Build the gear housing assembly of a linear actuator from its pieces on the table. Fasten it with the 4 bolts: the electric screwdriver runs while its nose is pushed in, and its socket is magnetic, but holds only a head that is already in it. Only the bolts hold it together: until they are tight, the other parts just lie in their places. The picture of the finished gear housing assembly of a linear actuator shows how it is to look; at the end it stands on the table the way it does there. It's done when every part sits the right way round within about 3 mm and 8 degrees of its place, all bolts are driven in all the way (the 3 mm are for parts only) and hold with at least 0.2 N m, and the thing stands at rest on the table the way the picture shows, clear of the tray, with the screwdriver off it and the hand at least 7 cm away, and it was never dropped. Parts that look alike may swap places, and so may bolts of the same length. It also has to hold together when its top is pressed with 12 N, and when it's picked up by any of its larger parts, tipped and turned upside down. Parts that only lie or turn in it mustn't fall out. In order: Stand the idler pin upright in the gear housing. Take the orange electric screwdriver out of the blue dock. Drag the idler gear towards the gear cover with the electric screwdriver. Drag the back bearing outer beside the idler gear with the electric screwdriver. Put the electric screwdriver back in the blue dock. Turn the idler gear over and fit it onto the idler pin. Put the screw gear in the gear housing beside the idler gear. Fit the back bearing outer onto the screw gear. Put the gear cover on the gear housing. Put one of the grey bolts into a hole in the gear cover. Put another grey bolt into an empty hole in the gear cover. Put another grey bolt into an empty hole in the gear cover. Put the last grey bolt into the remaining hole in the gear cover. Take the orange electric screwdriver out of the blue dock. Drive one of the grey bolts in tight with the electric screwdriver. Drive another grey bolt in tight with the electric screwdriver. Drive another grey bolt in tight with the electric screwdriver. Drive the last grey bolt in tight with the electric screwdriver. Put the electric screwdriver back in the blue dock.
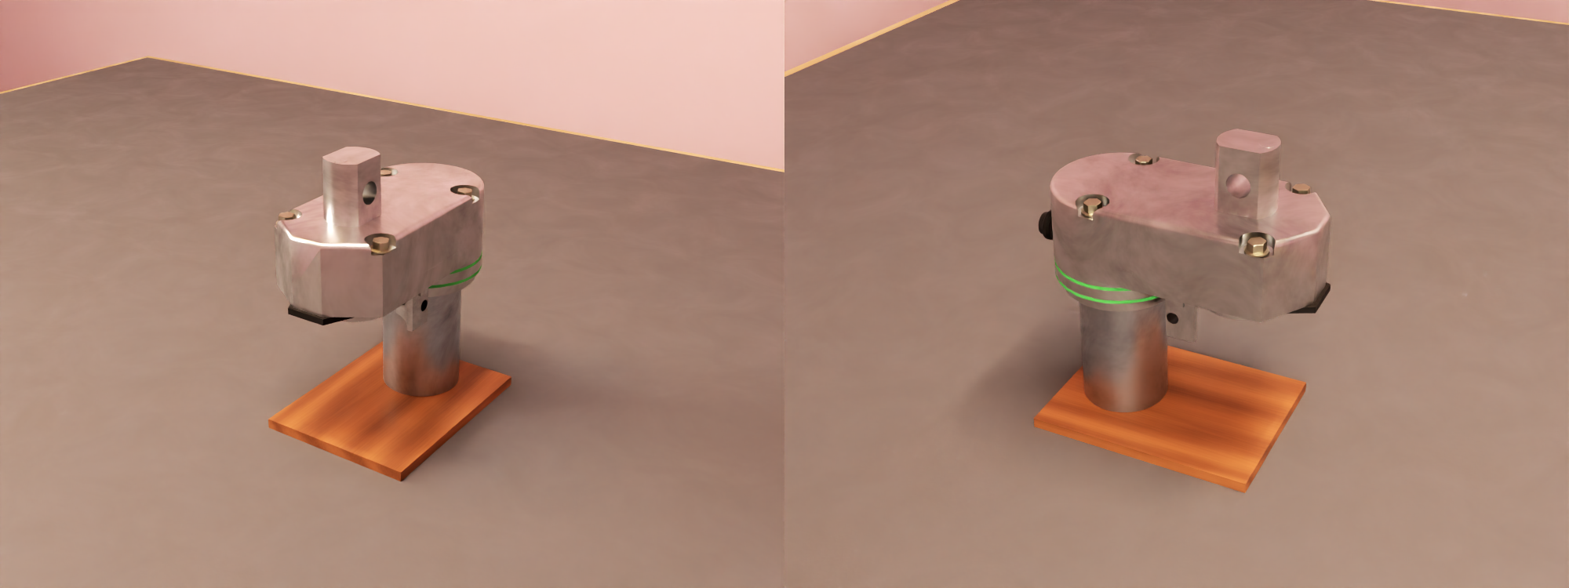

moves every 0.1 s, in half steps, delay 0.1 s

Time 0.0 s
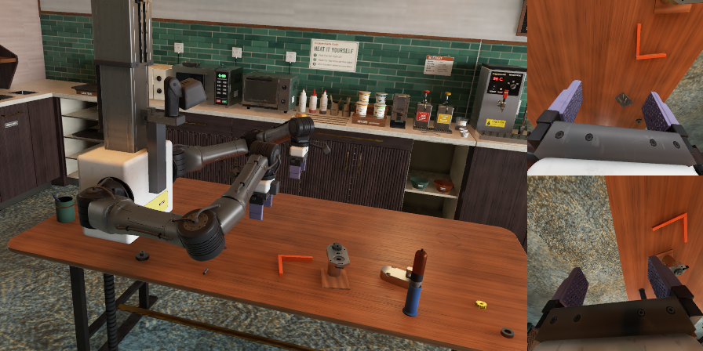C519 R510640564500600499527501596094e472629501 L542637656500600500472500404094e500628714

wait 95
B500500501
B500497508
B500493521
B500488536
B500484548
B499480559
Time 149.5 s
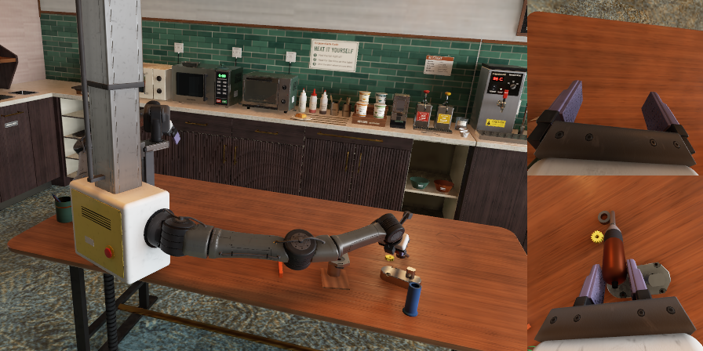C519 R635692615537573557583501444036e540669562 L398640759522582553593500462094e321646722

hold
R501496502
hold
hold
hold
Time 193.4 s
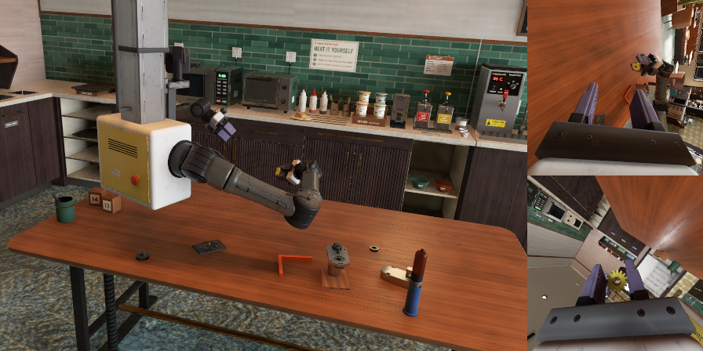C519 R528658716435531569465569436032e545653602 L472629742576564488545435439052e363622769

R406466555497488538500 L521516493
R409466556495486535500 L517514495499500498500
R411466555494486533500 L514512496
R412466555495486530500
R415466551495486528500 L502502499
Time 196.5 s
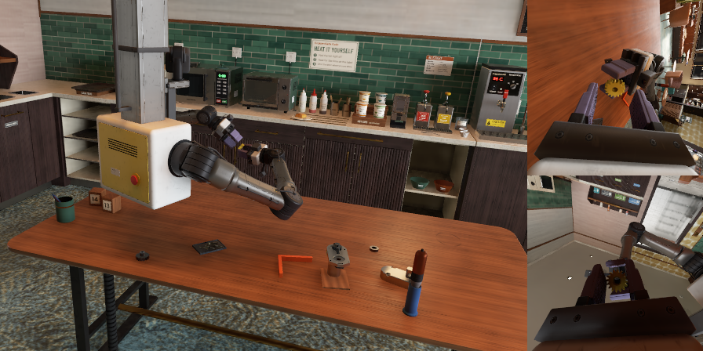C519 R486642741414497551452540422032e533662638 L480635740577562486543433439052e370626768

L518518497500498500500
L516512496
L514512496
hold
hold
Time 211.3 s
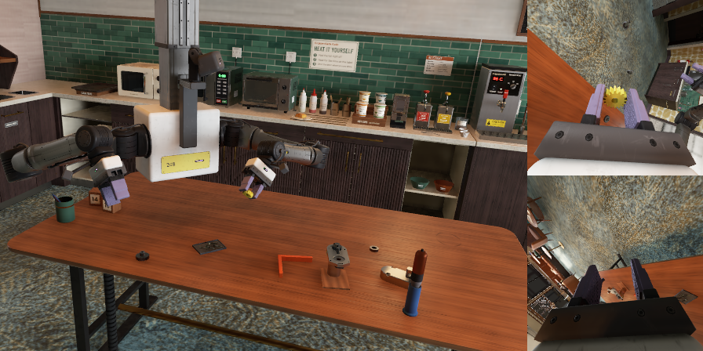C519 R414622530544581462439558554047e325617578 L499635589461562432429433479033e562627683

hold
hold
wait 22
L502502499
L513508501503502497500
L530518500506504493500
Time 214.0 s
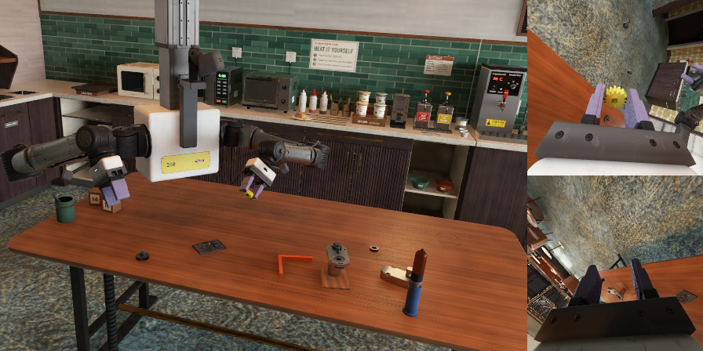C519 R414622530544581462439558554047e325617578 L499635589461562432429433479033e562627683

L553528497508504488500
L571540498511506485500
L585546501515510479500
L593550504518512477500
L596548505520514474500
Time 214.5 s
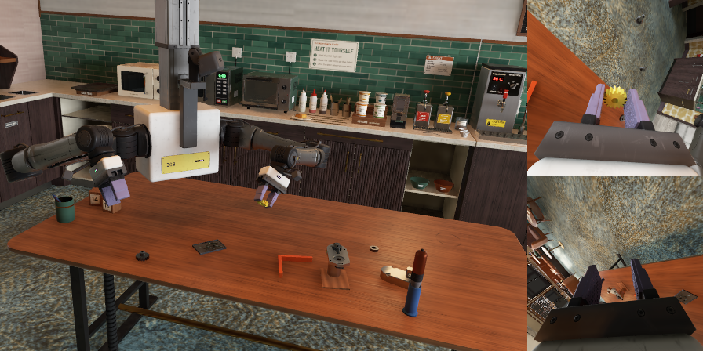C519 R414622530544581462439558554047e325617578 L514644589466572440420444478033e564627687

L599548508521516474500
L599546512523516473500
L600544516524516475500e501484497
L600540521526518474500
L599536523526520474500
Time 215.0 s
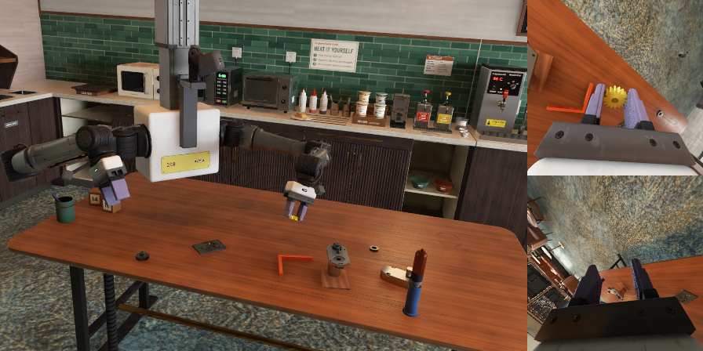C519 R414622530544581462439558554047e325617578 L540656591477589460407468483033e565626688

L597536524525520476500
L600536525526518478500
L599536529524516481500
L596540531523516482500e495494487
L579552527522516484500
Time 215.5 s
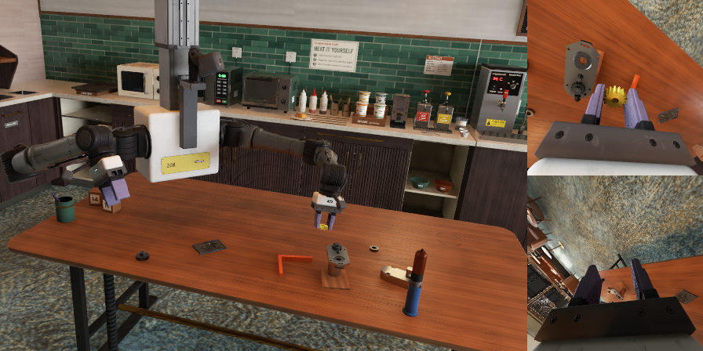C519 R414622530544581462439558554047e325617578 L567665598491598485401490495033e564624685

L558560519518514486500
L533562512513510490500
L514552507508506494500
L505542502
L500528500
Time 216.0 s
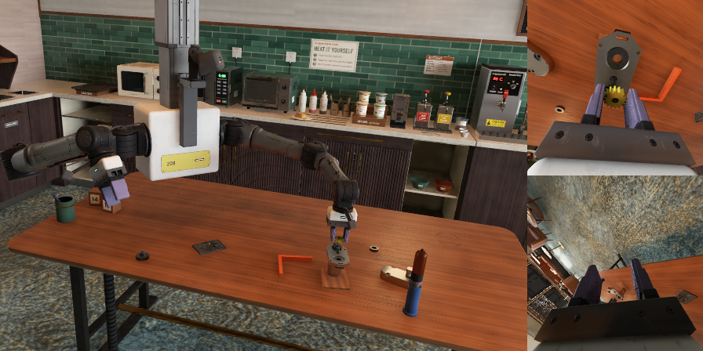C519 R414622530544581462439558554047e324616578 L580679603500600500400500505033e561627681

L500514500
hold
hold
L499500498
hold
hold
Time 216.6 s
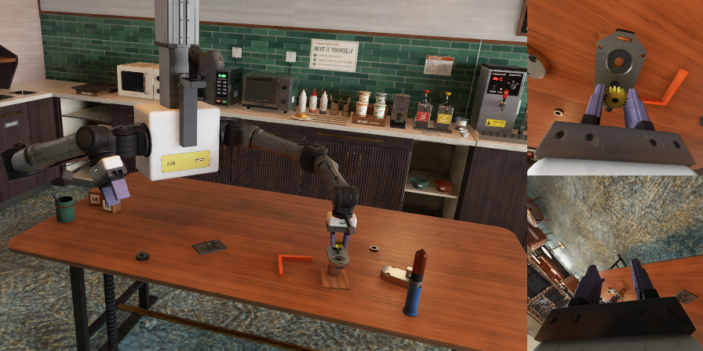C519 R414622530544581462439558554047e324616578 L581682603500600500400500505033e561629681

hold
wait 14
L501504497499502498500
L501506497
L500506500
L500504500
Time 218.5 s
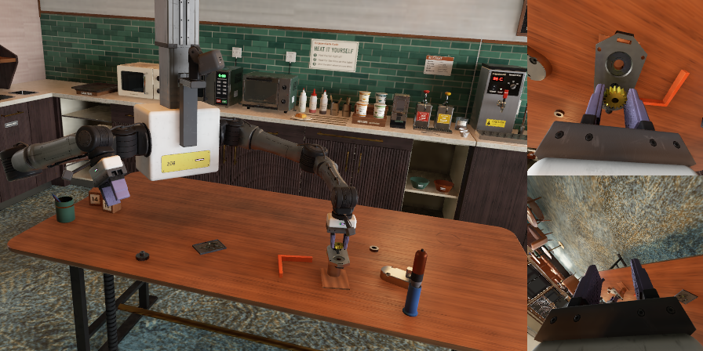C519 R414622530544581462439558554047e324616578 L580683602501600500400501506033e561629680

hold
hold
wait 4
L503500501
hold
hold
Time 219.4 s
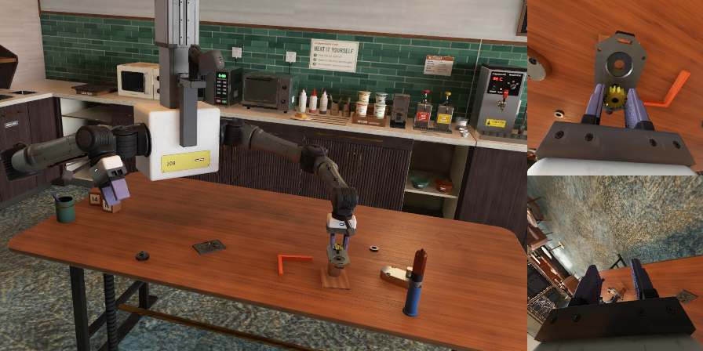C519 R414622530544581462439558554047e324616578 L581684602501600500400501506033e561630680

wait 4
L500500500502498499500
hold
L500502500
L500504500
L500506500
L501508497
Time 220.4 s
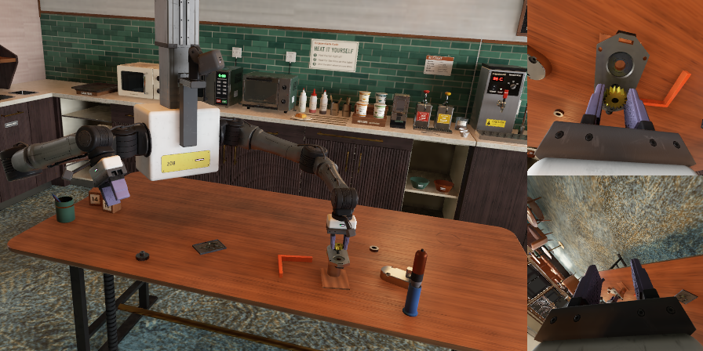C519 R414622530544581462439558554047e324616578 L581684602502600500400502505033e561630680

L501508497
L500506500
L500506500
hold
L500504500501498502500
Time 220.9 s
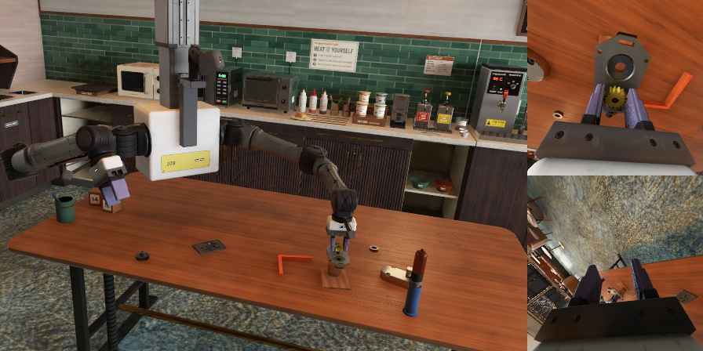C519 R414622530544581462439558554047e324616578 L581686602502600500400502505033e560631679

L500502500501492502500
L500502500500492500500
hold
L500500500500504500500
L500500500500514500500
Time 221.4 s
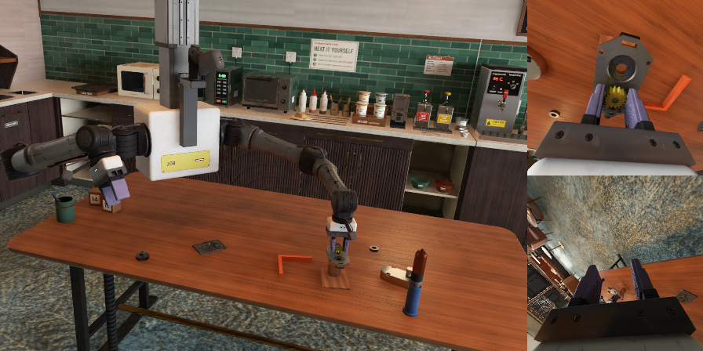C519 R414622530544581462439558554047e324616578 L581686602501600501400501501033e560631679

L500500500500516500500
hold
L500502500500500500500
L500502500500494500500
L500502500500492500500
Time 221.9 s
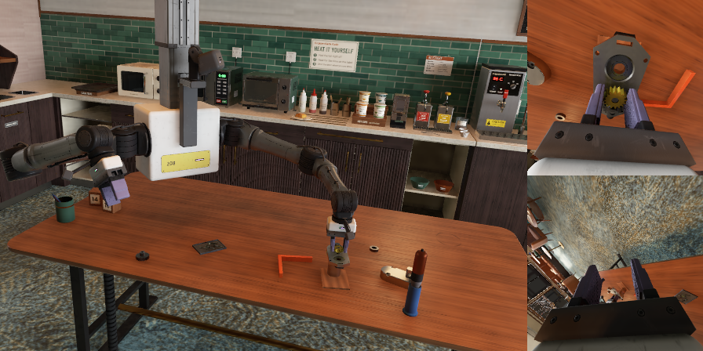C519 R414622530544581462439558554047e324616578 L581687602501600501400501509033e560631679

L500502500
L500504500
L501506502
L499506503
L500506500
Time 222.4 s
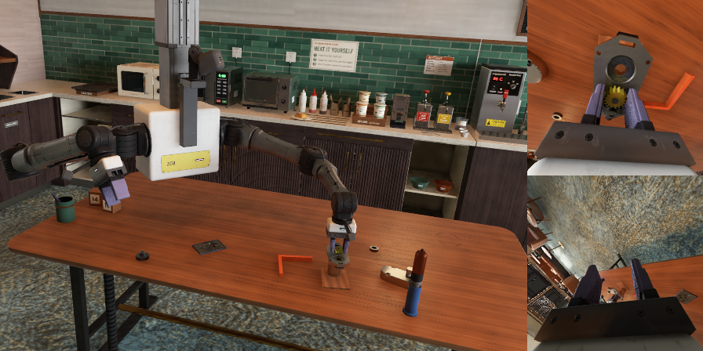C519 R414622530544581462439558554047e324616578 L581688602501600501400501505033e560632679

L500506500
L500506500
L500504500
hold
L500502500
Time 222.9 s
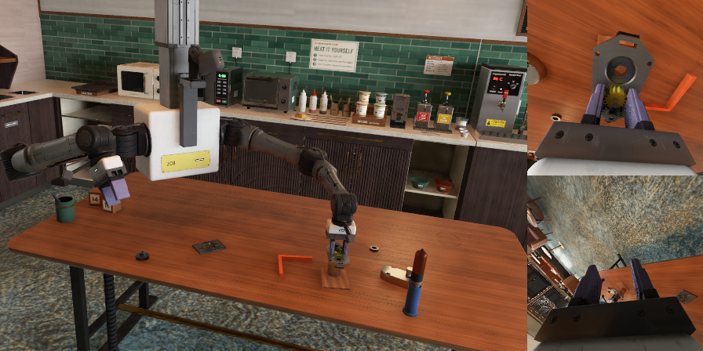C519 R414622530544581462439558554047e324616578 L581689602501600501400501505033e560633679

hold
hold
hold
L500500500500500500514
L500500500500500500510
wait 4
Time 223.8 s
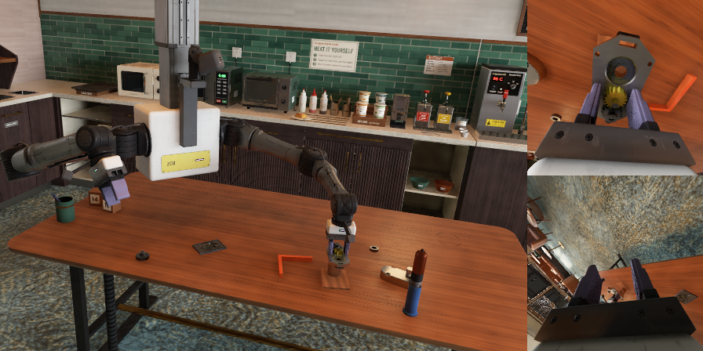C519 R414622530544581462439558554047e324616578 L581689602501600501400501505043e560633679

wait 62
R502510504500492504500 L500490500
R503522507498480510500 L500476500
R505542513494468518500 L501456502497502499500
R508560518494458522500 L502442506496506495500
R511570521495452524500 L503430516492514491500e523460540
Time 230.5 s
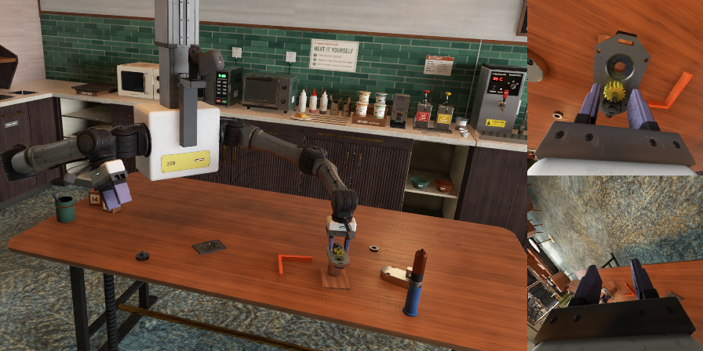C519 R414627531543584466428554544047e324617578 L581684602501600500400501506043e561631680

R509572522495450524503e505514496 L502420530490520487500
R509568522494448522500 L502414545489522483500
R508562523495448519497 L500414552488524481500
R506562525497448519500 L499418555487528479500
R507560527497446519493 L501420554488530477500
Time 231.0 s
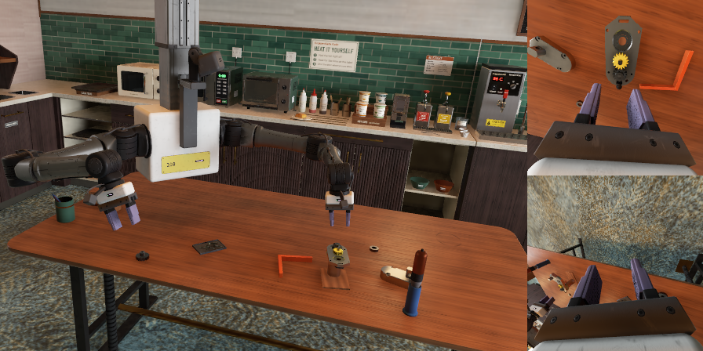C519 R417645537538591481408539503051e326621578 L581663611514598489404516522043e567620696

R507556527498446516500 L502420556490528476500
R505554526497446514500 L500420556490528476500
R503554527498446512500 L500418556492526475500e504470576
R502552530500446511500 L500418556492526475500
R502548530502446510500 L499420555494524475500
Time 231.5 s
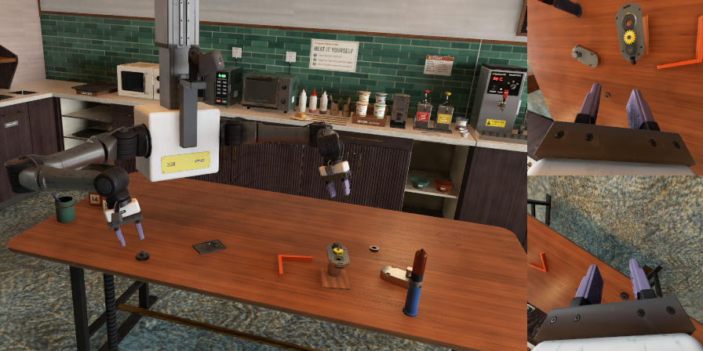C519 R418660545530595496414526456044e328624576 L581642626530592474419539543043e570613717

R503550532501444508497 L499428553495520478500
R503546532501444506507 L498434546497516482500
R501546532502444506500 L499446538496512486500
R500544535503444503500 L500462526498508490500
R500542537505444502500 L501474517499504494500
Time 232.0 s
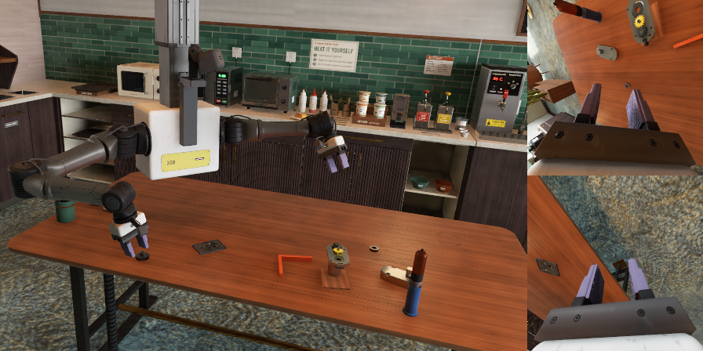C519 R418673553522597511445521419041e330627575 L581623639541583463436556553043e569609733

R499540538506444499500 L500486511500502496500
R496536541506446499497
R494532546507446497507
R492530549507444497500
R491526550508444494500
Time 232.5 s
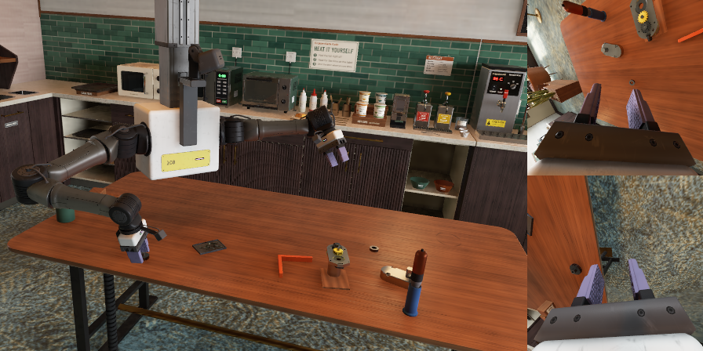C519 R417683564514596525491526404041e332632575 L581619641544581462439558554043e569608735

R490522552509446492500
R488518553511446491500
R487516556511446491500
R486512558512448488500
R486510560514448487503
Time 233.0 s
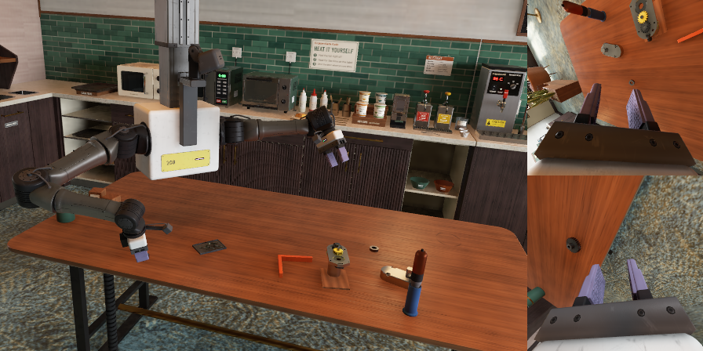C519 R414689577504592538541533415038e332635576 L581619641544582462439558554043e569608735

R484508559516448487500
R483508562515448485496
R482504564516450482500
R481504567518450481500
R481504567518450481506
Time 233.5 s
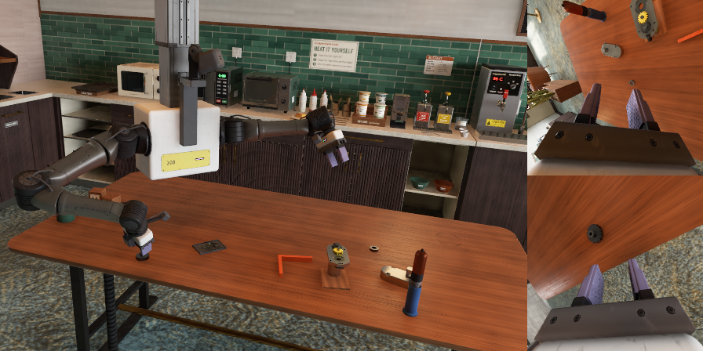C519 R409691594496586550579534449041e331638577 L581619641544582462439558554043e569608735

R481504567517452480500e498506501
R481508569519452479500 Le499496503
R479514568521454478500
R481524569522456475500
R482534564522456475500
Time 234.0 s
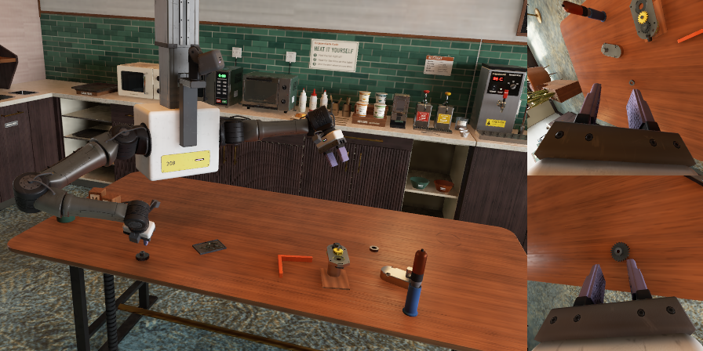C519 R404693611487578561598521494037e330640578 L581619641544581462439558554043e569607735

R486540549521462478500
R491544530516470482500
R495538513510482487500
R497530503
R498518501
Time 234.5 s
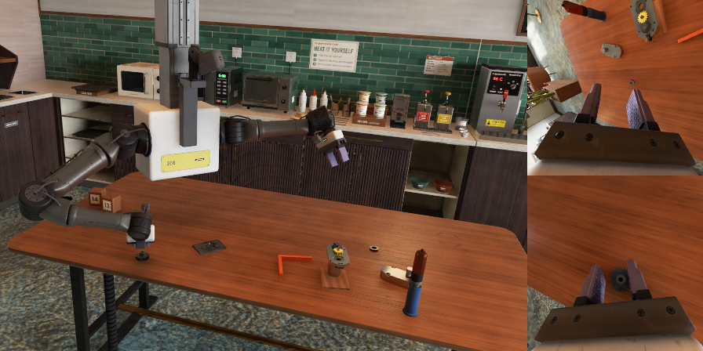C519 R401703623481571568597501526037e332648580 L581619641544582462439558554043e569608735

hold
hold
R501500497
hold
hold
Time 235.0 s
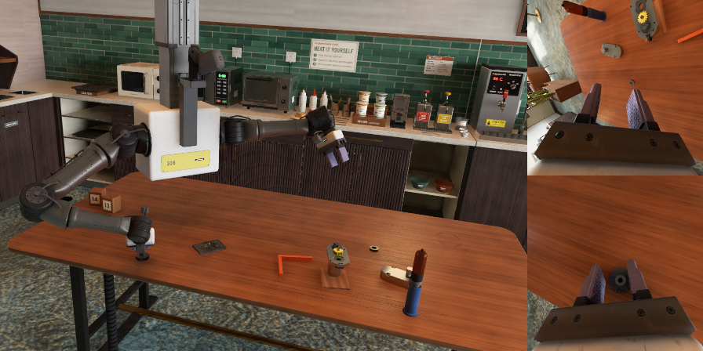C519 R401706622481571568597501526037e332649580 L581619641544582462439558554043e569608735

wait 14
R500502500
R504510500
R509518501
R507522501
R503522501
R500516500
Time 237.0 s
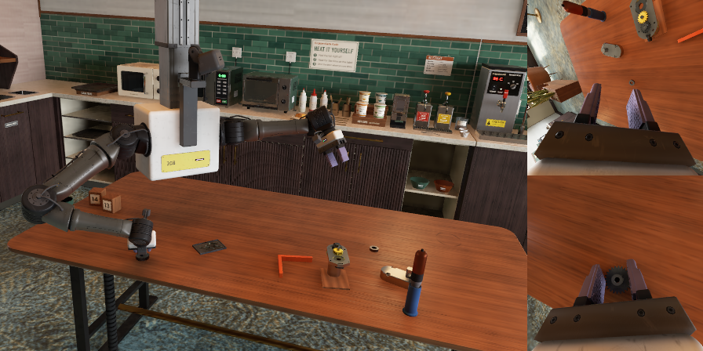C519 R402709622481571568597501526037e334651580 L581619641544582462439558554043e569608735

hold
R499500498
R499498498500500500463
hold
R500500500
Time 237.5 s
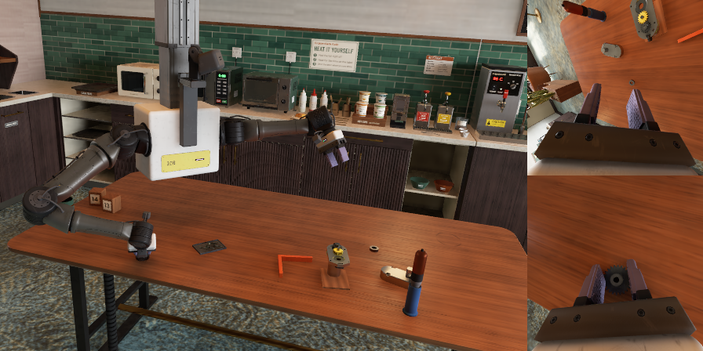C519 R402711622481571568597501526037e334652580 L581619641544582462439558554043e569608735

hold
hold
hold
hold
hold
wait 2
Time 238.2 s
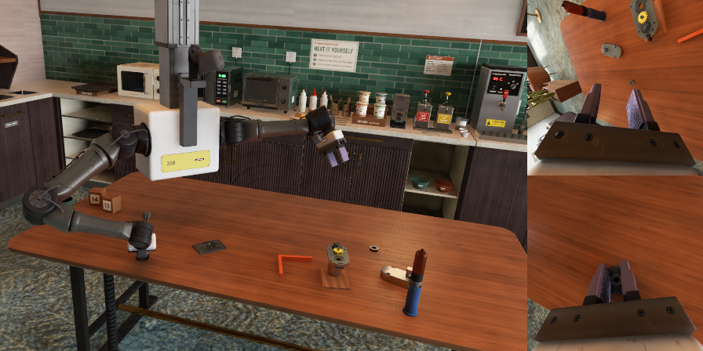C519 R402711622481571568597501526019e334652580 L581619641544582462439558554043e569608735

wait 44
R500498500
R501486502
R501474502
R500472500
R499478498
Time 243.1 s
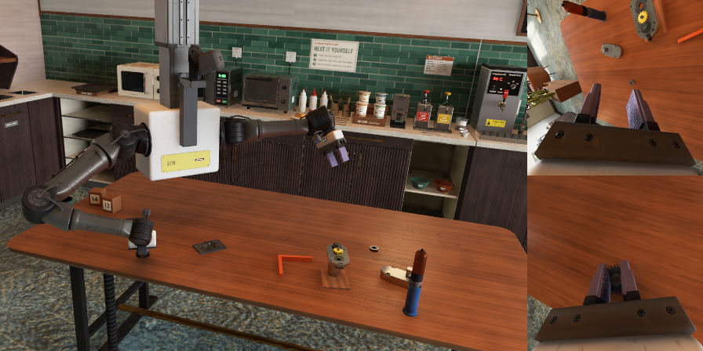C519 R402707623481571568597501526019e334651580 L581619641544582462439558554043e569608735

R500488500
hold
hold
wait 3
B500500504
B501500511
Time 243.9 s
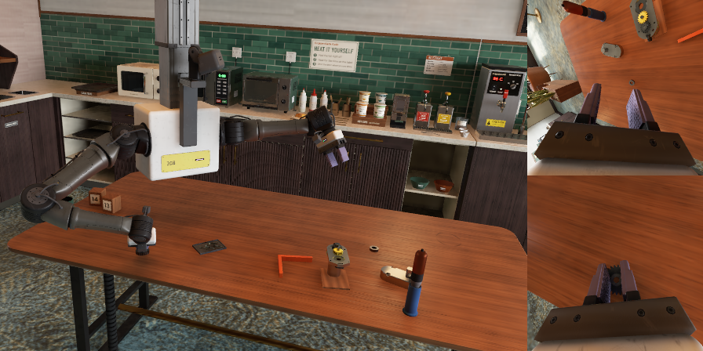C519 R402705623481571568597501526019e333649580 L581619641544582462439558554043e569608735

B501499519
R502498499 B501498527
B501498535
B502498542
B502498549
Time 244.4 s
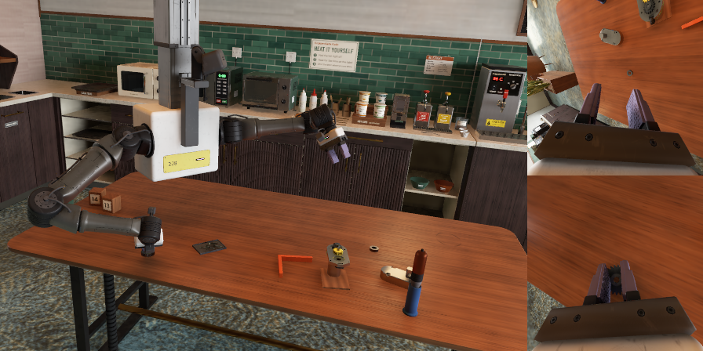C519 R409705620475571566594501535019e342649573 L585620656547582466434558548043e565608746

B502498555
B502497561
B502496567
B502495572
B502495576
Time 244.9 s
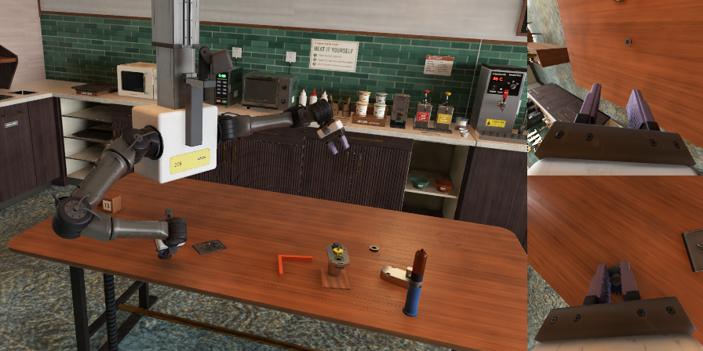C519 R425705617461571559584501554019e369649557 L589619690553581477425558533043e551608773

B502495579
B502495582
B502494584
B501494585
B501494586
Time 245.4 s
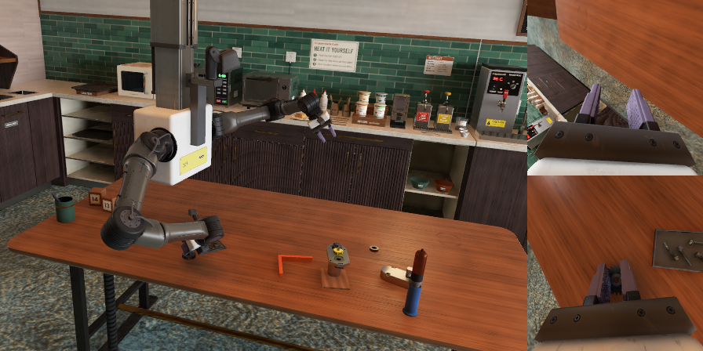C519 R447705619445571545564501577019e410649545 L582619737558581494419558509043e521608804

B501494586
B500494585
B499494582
B499495579
B499495577
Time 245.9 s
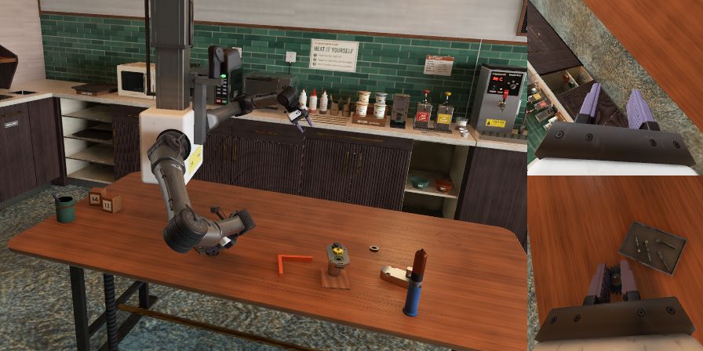C519 R466705627434571526537501593019e455649545 L559619781557581512420558484043e480608827

B499495573
B499495568
B499496563
B498497557
B498498551
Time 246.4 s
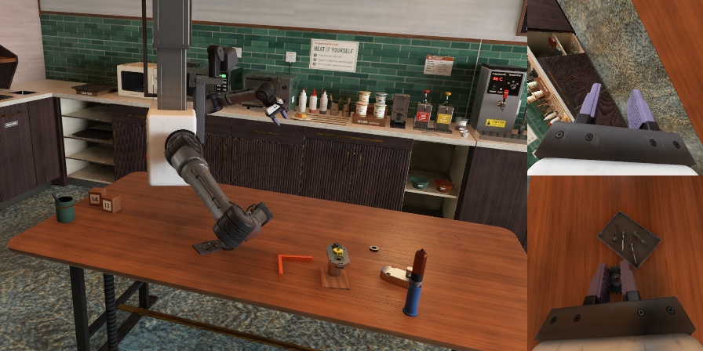C519 R479705638430571508513501599019e490649557 L530619811552581526427558464043e441608835

B499498544
B499498537
B499498529
B500499521
B500499513
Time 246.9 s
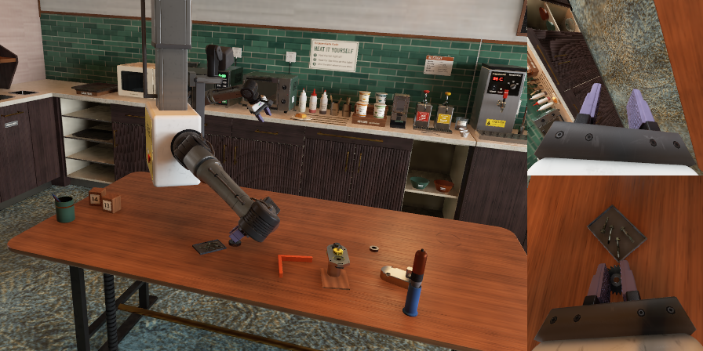C519 R485705646429571498499501600019e508649568 L510619824548581533432558455043e417608835

hold
hold
hold
hold
hold
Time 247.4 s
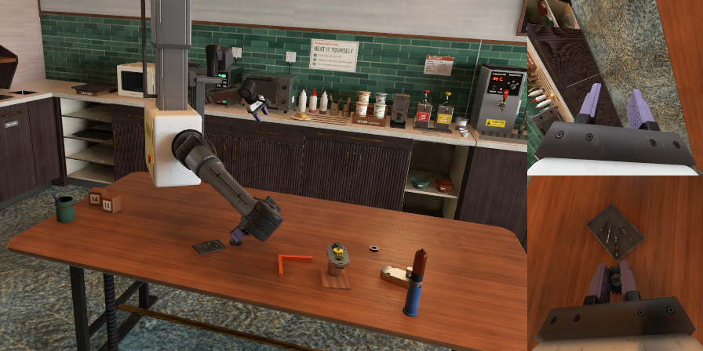C519 R485705647429571497497501600019e511649570 L508619825547582533433558453043e414608835

hold
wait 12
R504498498
R516494491499504498500
R532488482499508498500
R550478470498514496500 L502500499
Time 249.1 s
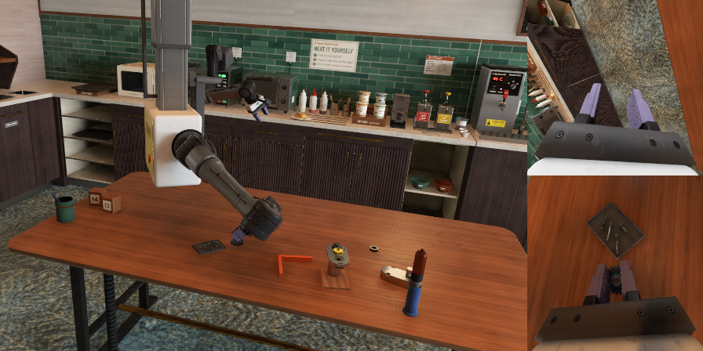C519 R487704646430571499499501600019e511649569 L508619825547582534433558453043e414608835

R565470459498518494500
R577466452498524494500
R583464450498528494500
R586464451499530494500
R586464451499530494500
